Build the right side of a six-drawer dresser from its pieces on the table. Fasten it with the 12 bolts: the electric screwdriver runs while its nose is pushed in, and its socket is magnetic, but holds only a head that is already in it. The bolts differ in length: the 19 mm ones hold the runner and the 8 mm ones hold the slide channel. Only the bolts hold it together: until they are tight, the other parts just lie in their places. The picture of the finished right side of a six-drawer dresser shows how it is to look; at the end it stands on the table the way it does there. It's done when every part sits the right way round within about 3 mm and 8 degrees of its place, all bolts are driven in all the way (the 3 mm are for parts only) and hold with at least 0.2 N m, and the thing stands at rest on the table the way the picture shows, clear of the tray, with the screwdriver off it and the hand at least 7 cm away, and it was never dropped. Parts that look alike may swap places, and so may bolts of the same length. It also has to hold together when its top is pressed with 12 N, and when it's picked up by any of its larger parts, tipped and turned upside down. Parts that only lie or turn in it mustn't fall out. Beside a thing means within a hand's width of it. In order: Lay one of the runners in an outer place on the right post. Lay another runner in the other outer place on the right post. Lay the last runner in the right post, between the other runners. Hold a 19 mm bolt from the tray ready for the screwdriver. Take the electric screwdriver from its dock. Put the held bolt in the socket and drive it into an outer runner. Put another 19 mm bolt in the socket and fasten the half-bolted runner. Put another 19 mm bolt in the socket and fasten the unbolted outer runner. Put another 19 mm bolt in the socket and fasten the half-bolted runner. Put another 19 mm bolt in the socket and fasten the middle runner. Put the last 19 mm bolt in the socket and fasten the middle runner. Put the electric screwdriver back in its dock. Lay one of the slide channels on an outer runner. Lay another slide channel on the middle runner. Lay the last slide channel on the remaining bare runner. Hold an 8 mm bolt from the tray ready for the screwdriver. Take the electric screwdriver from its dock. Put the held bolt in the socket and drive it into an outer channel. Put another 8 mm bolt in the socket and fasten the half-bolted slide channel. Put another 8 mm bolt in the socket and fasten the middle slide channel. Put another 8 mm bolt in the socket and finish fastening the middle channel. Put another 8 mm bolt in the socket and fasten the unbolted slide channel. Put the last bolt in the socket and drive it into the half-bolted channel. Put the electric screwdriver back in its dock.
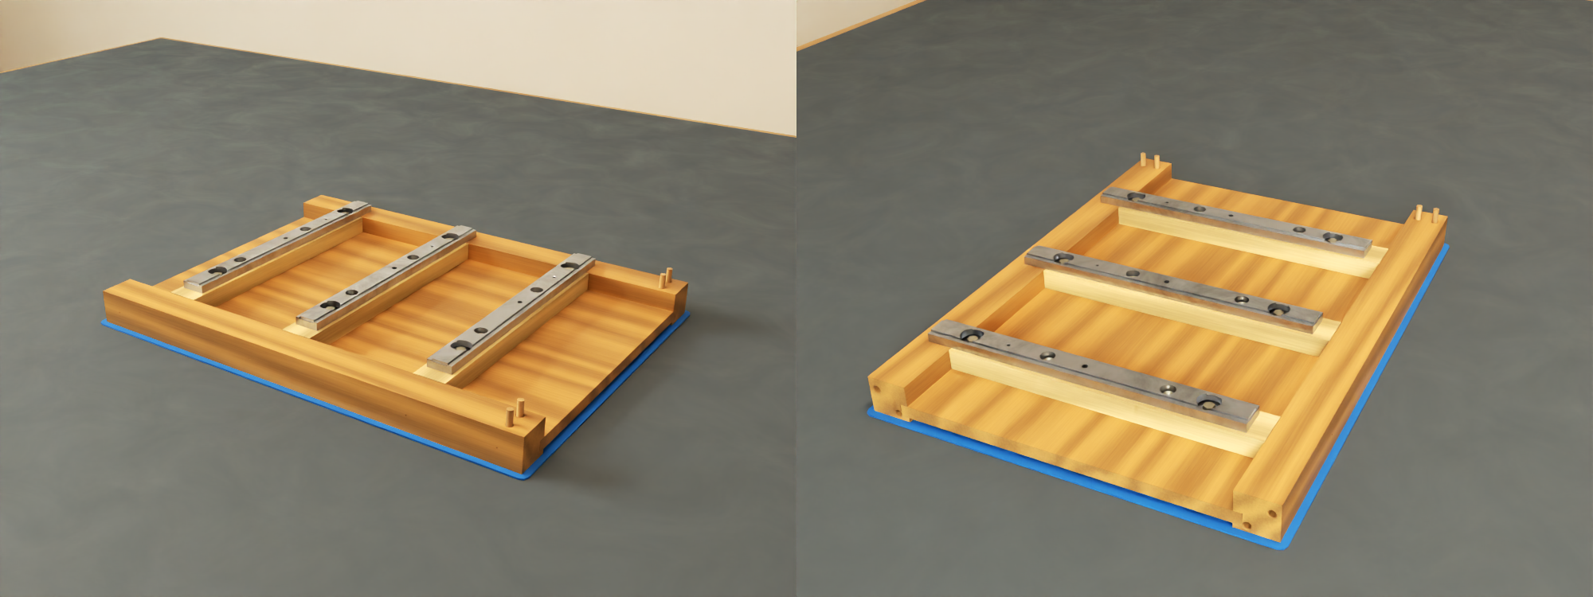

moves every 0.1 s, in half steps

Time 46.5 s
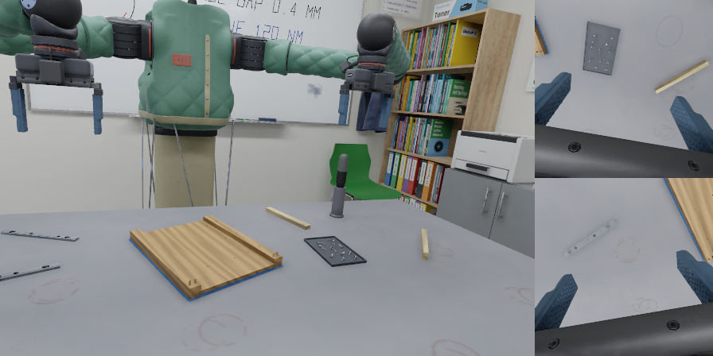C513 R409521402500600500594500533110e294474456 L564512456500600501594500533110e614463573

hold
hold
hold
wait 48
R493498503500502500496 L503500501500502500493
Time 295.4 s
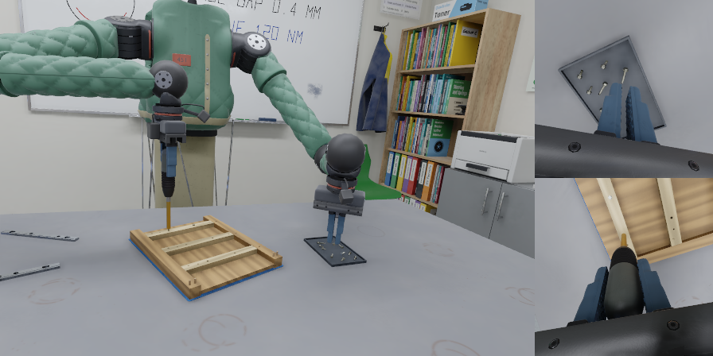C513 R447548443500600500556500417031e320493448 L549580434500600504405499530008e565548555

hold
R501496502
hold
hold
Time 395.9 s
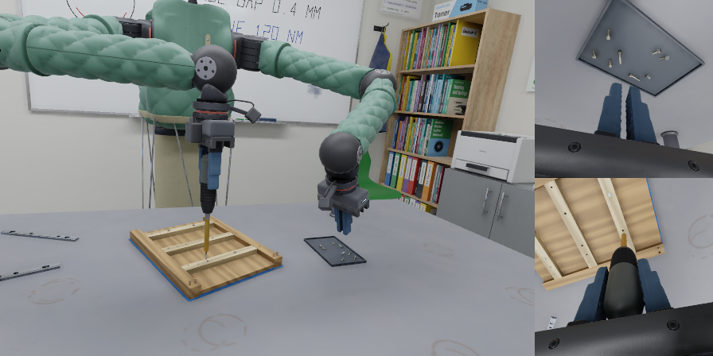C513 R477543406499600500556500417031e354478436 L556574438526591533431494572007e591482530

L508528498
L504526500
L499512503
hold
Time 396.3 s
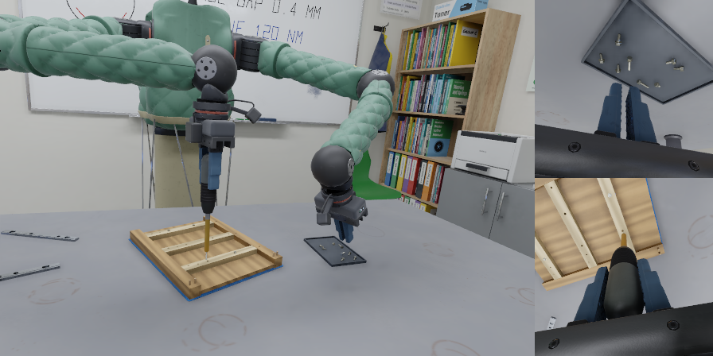C513 R477543406499600500556500417031e354479435 L558579437533588534430499571007e588483527

hold
hold
L498496501
hold
hold
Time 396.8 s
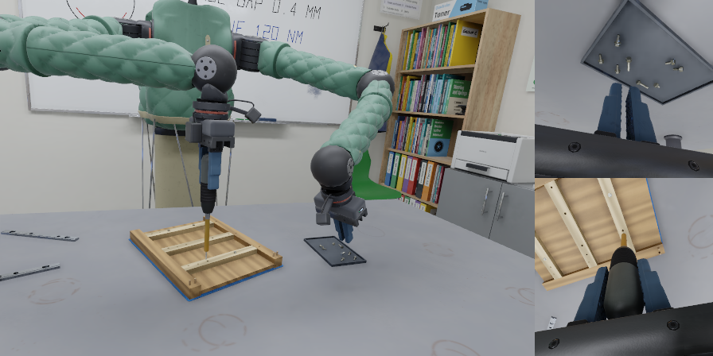C513 R477543406499600500556500417031e354479435 L558579437533588534430499571007e588483527

hold
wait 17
R499496503
R500496504
R502498508
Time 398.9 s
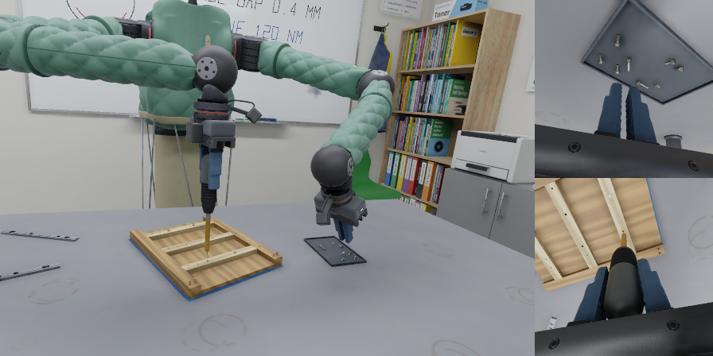C513 R478543407499600500556500417031e354479435 L558579437533588534430499571007e588483527

R501500506
R499502503
R498502501
R499502503
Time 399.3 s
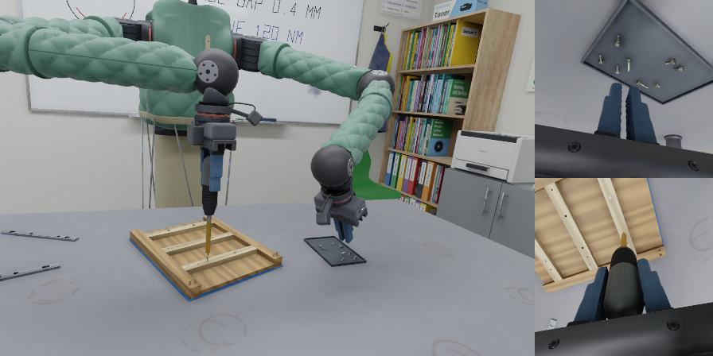C513 R478545407499600500556500417031e354479436 L558579438533588534430499571007e588483527

R499502503
R499502503
R496502502
R496504502
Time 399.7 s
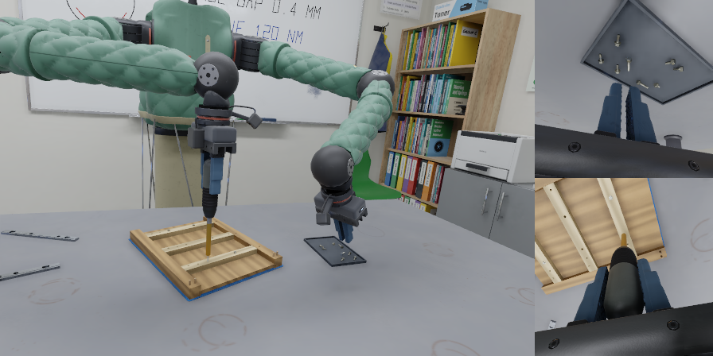C513 R478546407499600500556500417031e355480436 L558579438533588534430499571007e588483527

R496504502
R498502501
R498502501
hold
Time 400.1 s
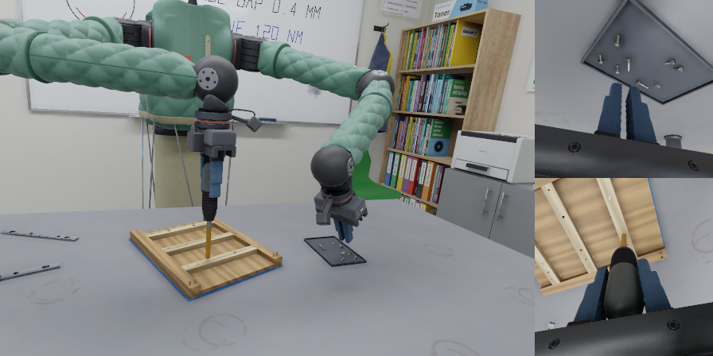C513 R478548407499600500556500417031e355481436 L558579438533588534430499571007e588483527

R497500504
hold
hold
R496498502502500499500
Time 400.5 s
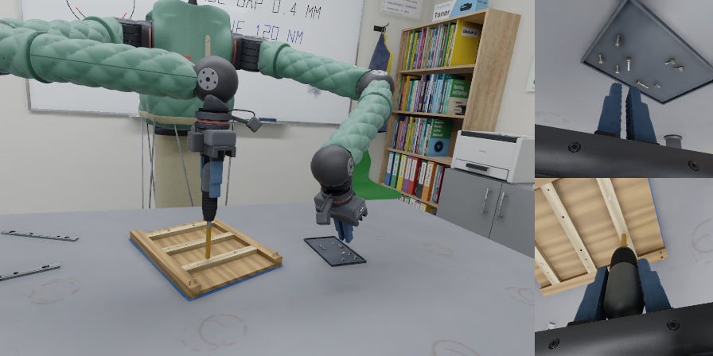C513 R478548407499600499556500417031e355481436 L558579438533588534430499571007e588483527

R497498499
hold
hold
R499498503
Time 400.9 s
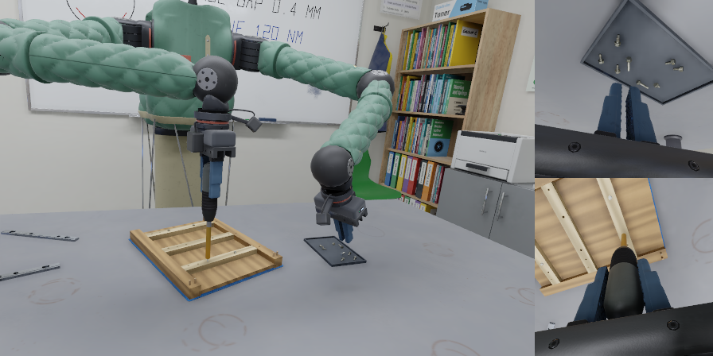C513 R478548407499600500556500417031e355481436 L558579438533588534430499571007e588483527

hold
hold
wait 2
Re512526506
hold
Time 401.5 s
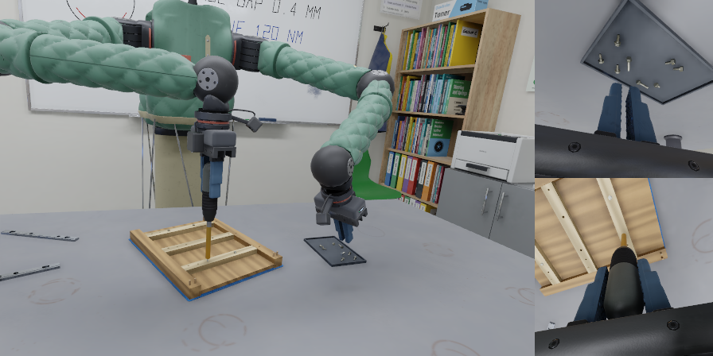C513 R478548407499600500556500417031e355482436 L558579438533588534430499571007e588483527

R497498504
hold
hold
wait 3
R498496501
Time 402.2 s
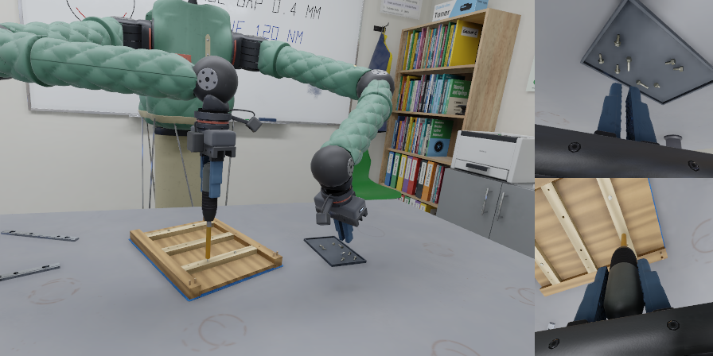C513 R478548407499600500556500417031e355483436 L558579438533588534430499571007e588483527

hold
hold
R497498504
hold
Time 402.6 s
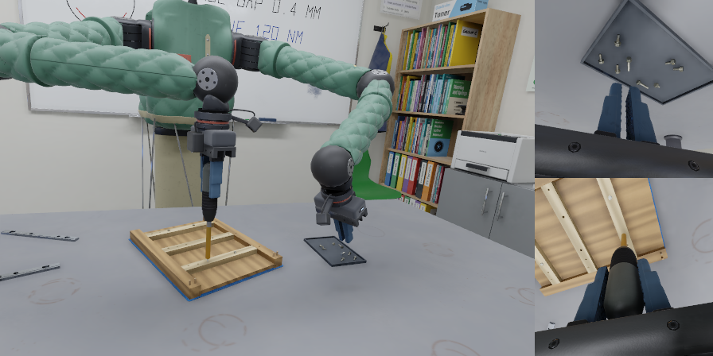C513 R478548407499600500556500417031e355483436 L558579437533588534430499571007e588483527

hold
hold
hold
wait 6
R498502501
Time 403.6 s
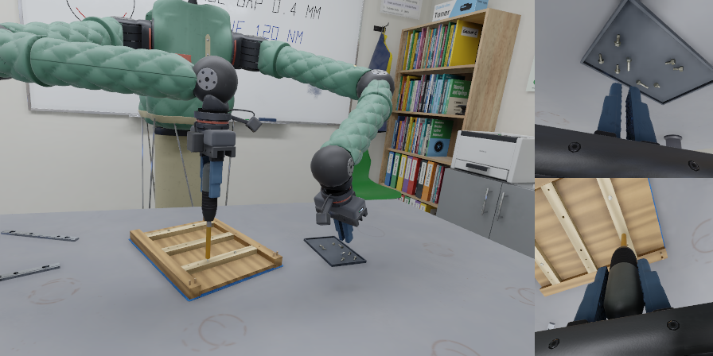C513 R478548407499600500556500417031e354483436 L558579438533588534430499571007e588483527

R498506501
hold
R499504503
hold
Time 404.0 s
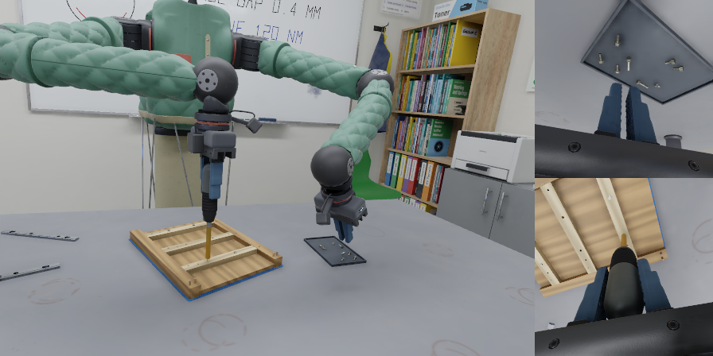C513 R478548407499600500556500417031e355483436 L558579438533588534430499571007e588483527

hold
hold
hold
R496504502
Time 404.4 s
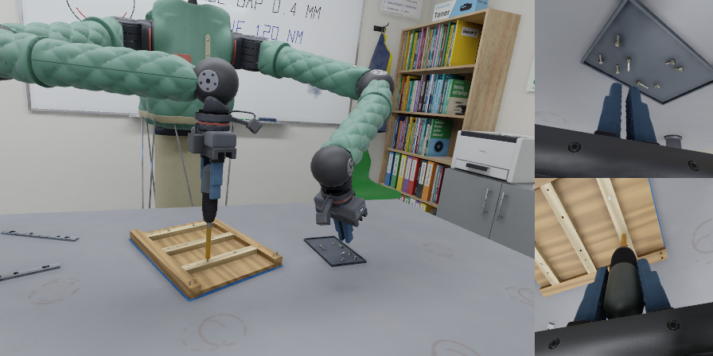C513 R478548407499600500556500417031e355483436 L558579438533588534430499571007e588483527

R496506502
hold
hold
R499506503
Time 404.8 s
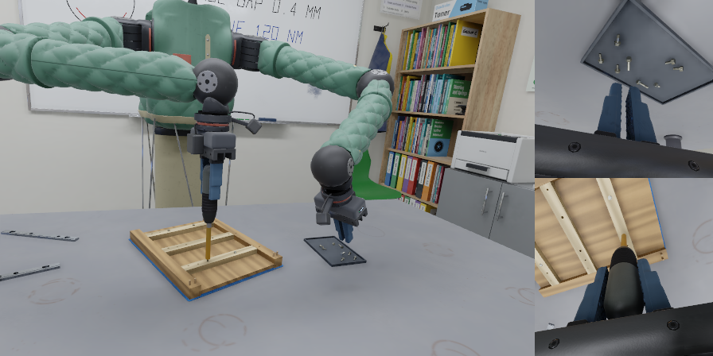C513 R478549407499600500556500417031e355484437 L558579438533588534430499571007e588483527

R499508503
hold
hold
R496506502
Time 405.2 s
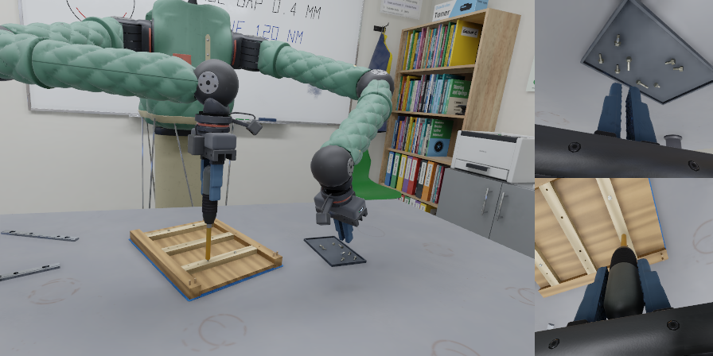C513 R478549407499600499556500417031e355484437 L558579438533588534430499571007e588483527

hold
R496506502
hold
R498508501
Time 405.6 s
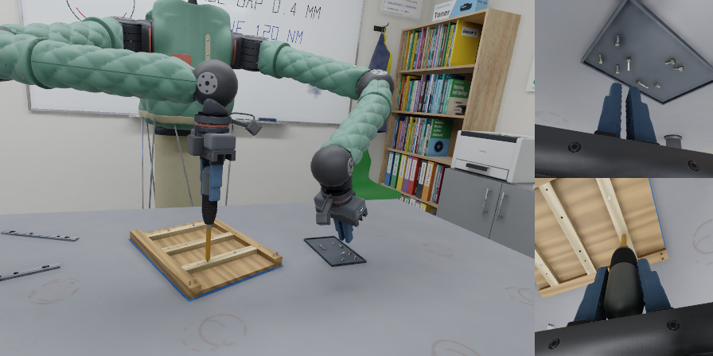C513 R478549407499600500556500417031e355484437 L558579438533588534430499571007e588483527

hold
hold
hold
hold
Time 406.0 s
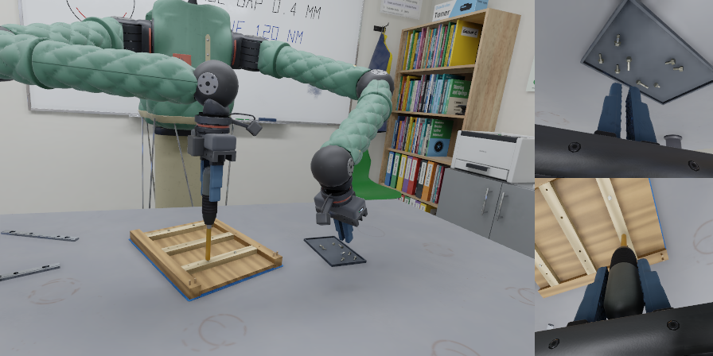C513 R478549407499600500556500417031e355484437 L558579438533588534430499571007e588483527

R497506504
hold
R496506502
R496508502
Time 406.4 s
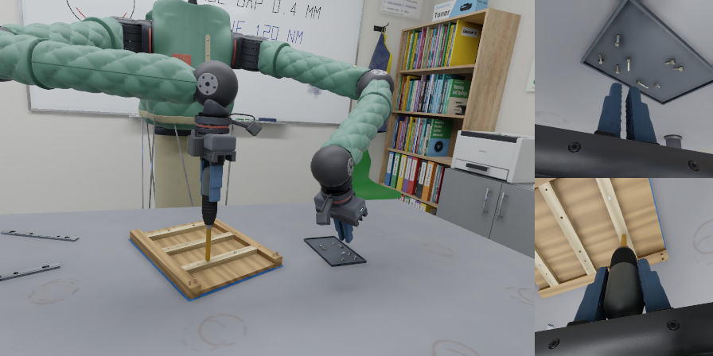C513 R478550407499600500556500417031e355484437 L558579438533588534430499571007e588483527

hold
hold
hold
hold
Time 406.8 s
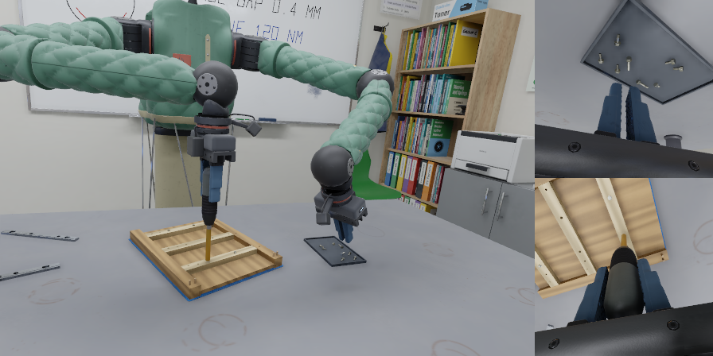C513 R478550407499600499556500417031e355484437 L558579438533588534430499571007e588483527

hold
hold
hold
hold
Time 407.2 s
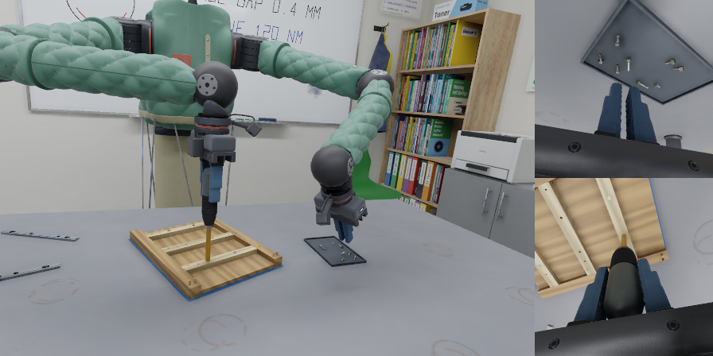C513 R478550407499600500556500417031e355484437 L558579438533588534430499571007e588483527

R498508501
hold
hold
hold
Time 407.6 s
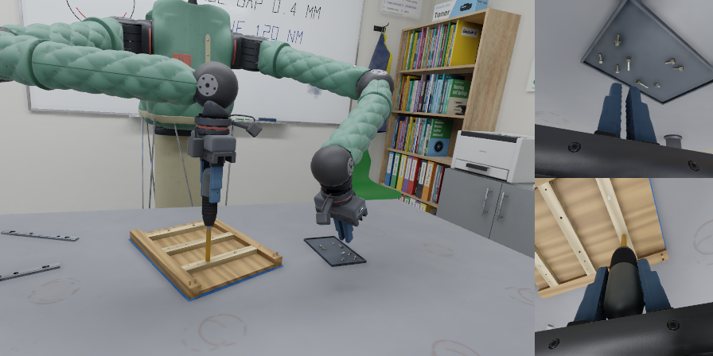C513 R478550407499600500556500417031e355484437 L558579438533588534430499571007e588483527

hold
hold
hold
hold
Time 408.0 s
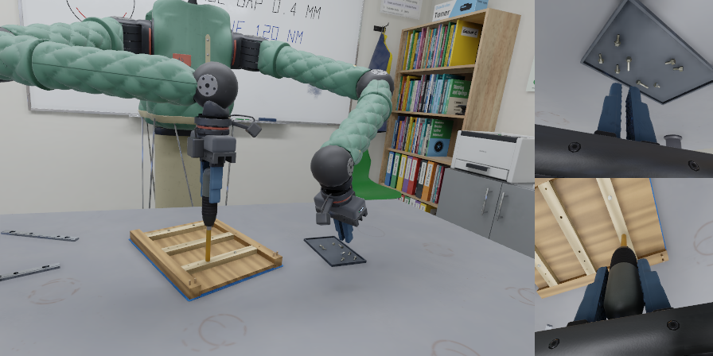C513 R478550407499600500557500418031e355484437 L558579438533588534430499571007e588483527

R497508504
hold
hold
hold
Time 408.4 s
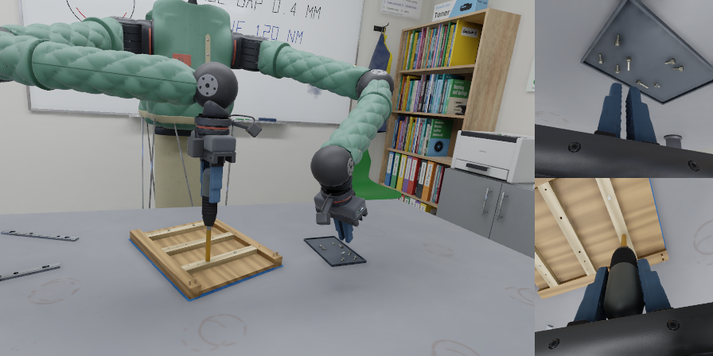C513 R478550407499600499556500417031e355484437 L558579438533588534430499571007e588483527

hold
hold
hold
L498502501499500498506
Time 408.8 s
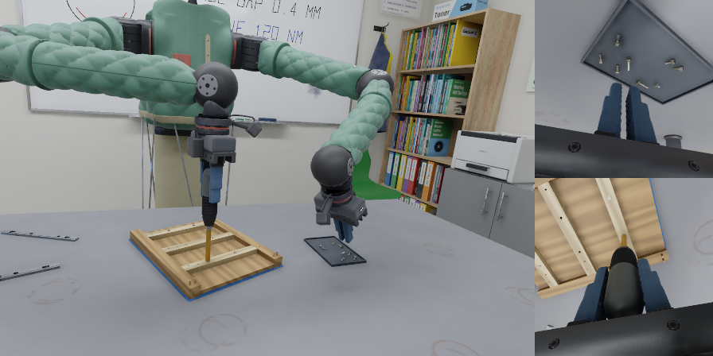C513 R478550407499600499556500417031e355484437 L558579438533588534430499571007e588483527

L498518501
L499530503
L499532503
L500524500500500500497
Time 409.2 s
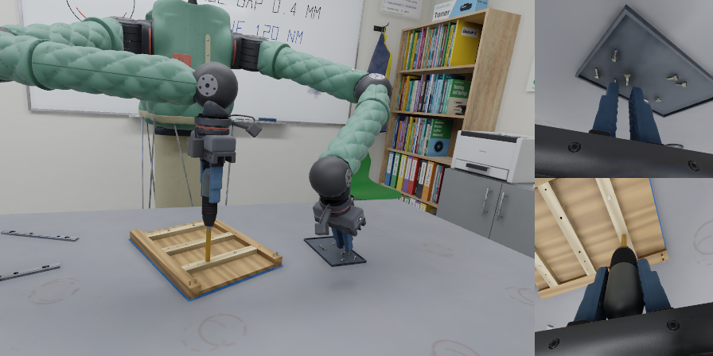C513 R478550407499600499556500417031e355484437 L558586438533588534430499571013e587486526

L498516501
L496510502
L496504502
hold
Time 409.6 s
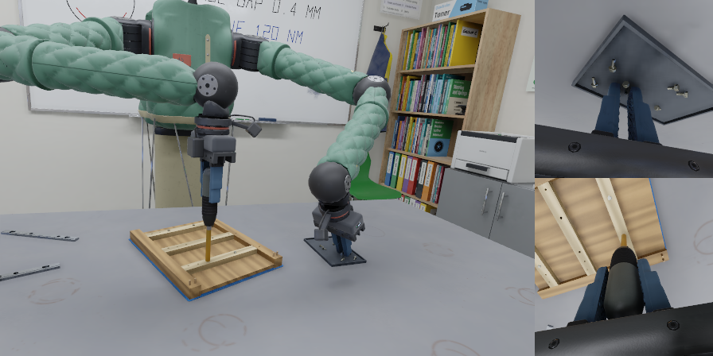C513 R478550407499600499556500417031e355484437 L558588438533588534430499571010e586488526

hold
hold
hold
hold
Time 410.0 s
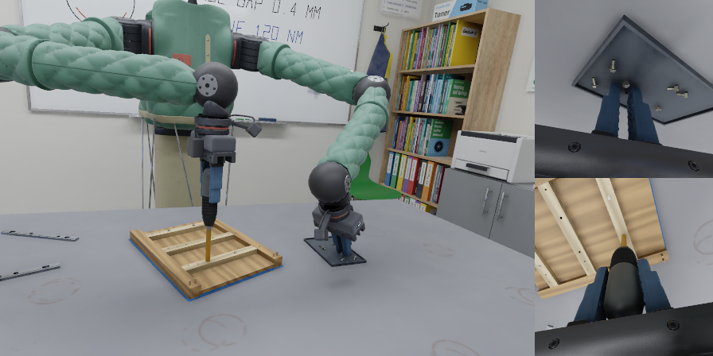C513 R478550407499600499556500417031e355484437 L558588438533588534430499571010e586488526

hold
hold
hold
hold
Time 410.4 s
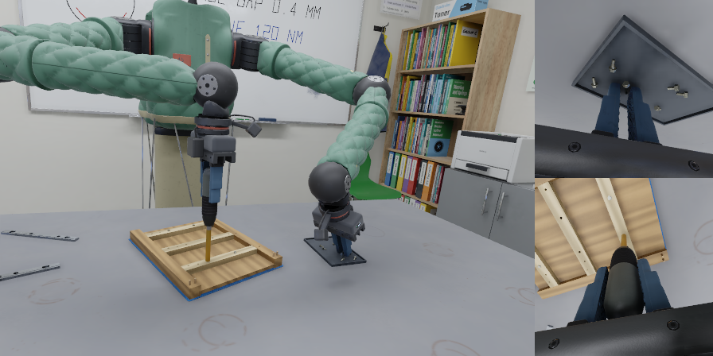C513 R478550407499600499556500417031e355484437 L558588438533588534430499571010e586488526

hold
hold
hold
hold
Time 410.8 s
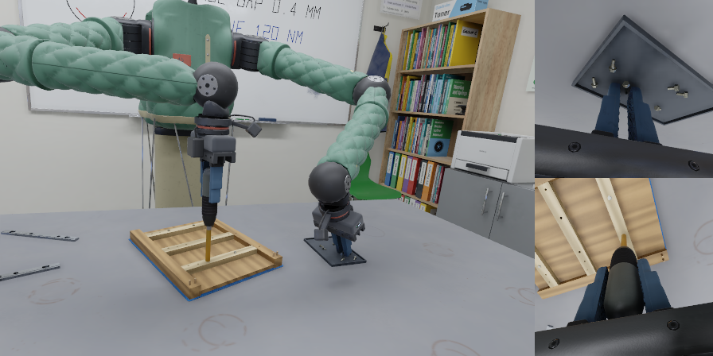C513 R478550407499600499556500417031e355484437 L558588438533588534430499571010e586488526

hold
L498500501
hold
hold
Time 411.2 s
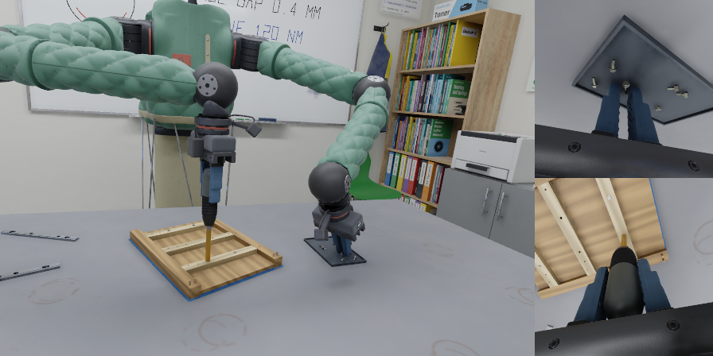C513 R478550407499600499556500417031e355484437 L558588438534588534430499571010e586488526

hold
hold
hold
hold
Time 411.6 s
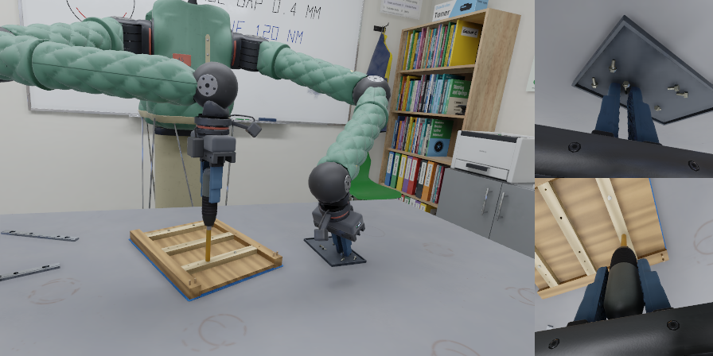C513 R478550407499600499556500417031e355484437 L558588437534588534430499571010e585488526

hold
hold
hold
hold
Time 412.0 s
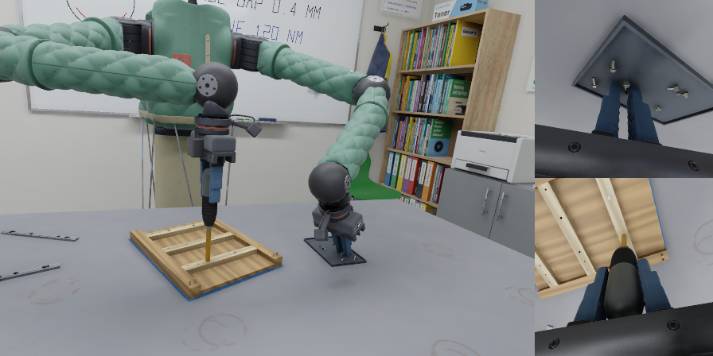C513 R478550407499600499556500417031e355485437 L558588437534588534430499571010e585488526

hold
hold
L498500501500500500497
hold
